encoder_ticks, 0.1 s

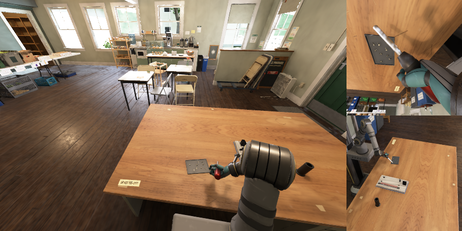R joints 2 26 -27 125 60 78 57, 388 28 131, 38 92 -7, -41 10 -91, 0, tips 31 54 86, 16 29 60, 5 28 59. Torso joints 506. Base. Camera 26 170 733, 80 11 -59, 13 -99 0
2069,2348,1738,3468,2729,2931,2693,0,31,54,86,16,29,60,5,28,59,506,0,0,2048

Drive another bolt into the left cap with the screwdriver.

2003,2380,1782,3467,2678,2925,2569,0,29,62,81,18,36,41,5,39,46,505,0,0,2048
